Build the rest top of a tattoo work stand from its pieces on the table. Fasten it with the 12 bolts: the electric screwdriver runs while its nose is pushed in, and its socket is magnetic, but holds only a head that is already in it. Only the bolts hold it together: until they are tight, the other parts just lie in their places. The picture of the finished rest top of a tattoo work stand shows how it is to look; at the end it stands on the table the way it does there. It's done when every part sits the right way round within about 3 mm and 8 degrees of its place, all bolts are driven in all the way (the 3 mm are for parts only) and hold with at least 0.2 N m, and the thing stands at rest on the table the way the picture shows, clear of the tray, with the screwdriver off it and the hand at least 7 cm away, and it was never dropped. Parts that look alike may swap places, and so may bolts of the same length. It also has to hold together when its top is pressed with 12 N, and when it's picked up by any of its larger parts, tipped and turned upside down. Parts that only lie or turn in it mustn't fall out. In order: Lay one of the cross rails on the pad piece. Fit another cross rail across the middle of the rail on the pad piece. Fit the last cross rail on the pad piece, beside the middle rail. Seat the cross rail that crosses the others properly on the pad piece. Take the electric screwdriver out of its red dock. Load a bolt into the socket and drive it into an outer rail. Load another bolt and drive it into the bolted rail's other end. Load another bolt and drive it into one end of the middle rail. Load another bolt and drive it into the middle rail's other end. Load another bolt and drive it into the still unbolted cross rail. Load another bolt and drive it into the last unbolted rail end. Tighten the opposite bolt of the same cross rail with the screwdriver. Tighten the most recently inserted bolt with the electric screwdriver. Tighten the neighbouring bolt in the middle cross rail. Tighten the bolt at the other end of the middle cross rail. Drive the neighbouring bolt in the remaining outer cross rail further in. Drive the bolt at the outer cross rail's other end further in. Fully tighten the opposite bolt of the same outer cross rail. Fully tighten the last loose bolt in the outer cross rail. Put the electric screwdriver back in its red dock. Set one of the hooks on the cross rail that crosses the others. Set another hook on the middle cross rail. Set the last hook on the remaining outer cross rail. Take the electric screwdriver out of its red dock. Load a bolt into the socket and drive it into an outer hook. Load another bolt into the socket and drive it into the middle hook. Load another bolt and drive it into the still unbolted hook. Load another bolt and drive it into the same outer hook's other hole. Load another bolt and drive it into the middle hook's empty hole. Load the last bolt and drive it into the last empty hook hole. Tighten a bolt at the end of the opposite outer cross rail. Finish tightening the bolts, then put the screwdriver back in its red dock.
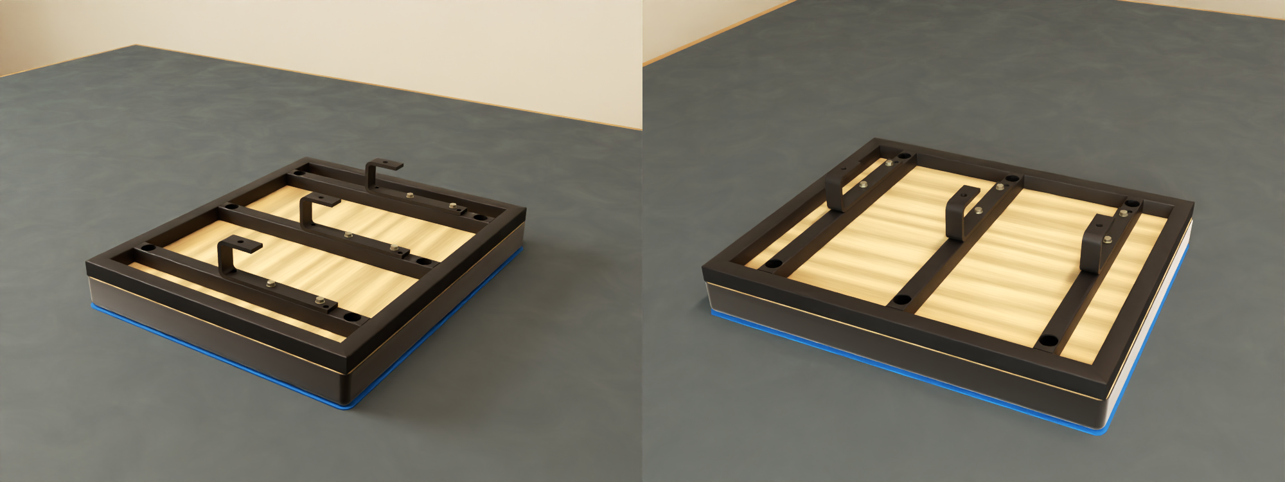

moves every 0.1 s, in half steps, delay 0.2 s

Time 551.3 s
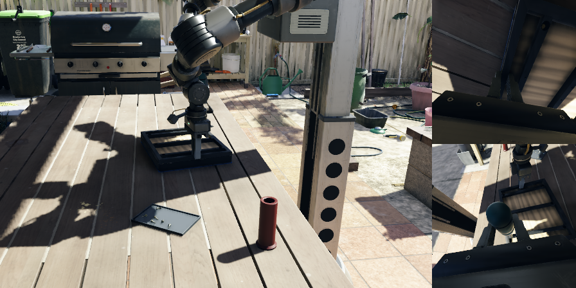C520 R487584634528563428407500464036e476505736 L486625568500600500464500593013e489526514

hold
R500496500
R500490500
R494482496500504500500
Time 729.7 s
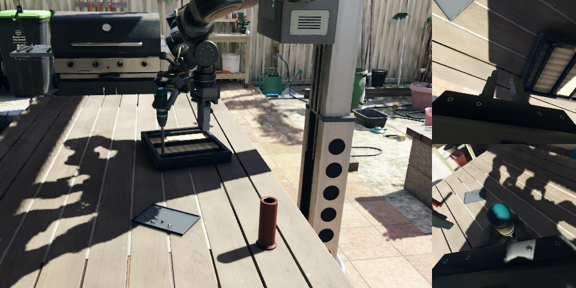C520 R458584566469563429408499540037e466527678 L493591540500600500465500594028e500497485

R500500502
hold
R500502500
R502504500
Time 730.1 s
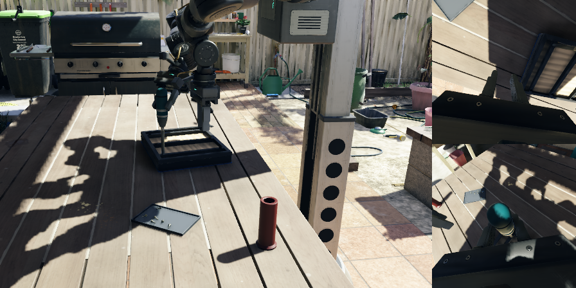C520 R458584566469564429408499540037e466527678 L493591540500600500465500594028e500497485

hold
hold
hold
R500498502498500498500
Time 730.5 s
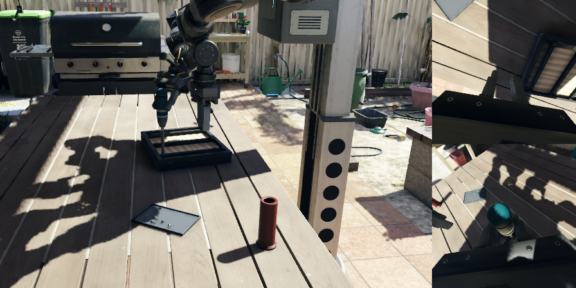C520 R458584566468563429408499540037e466527678 L493591540500600500465500594028e500497485

hold
R500498502
R502500500
R500502500
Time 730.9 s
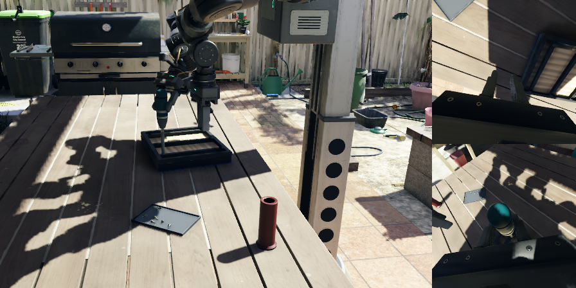C520 R458585566469563429408500540037e466528678 L493591540500600500465500594028e500497485

R502502500
R502502500498498500500
R502504500
R500504500498500500500
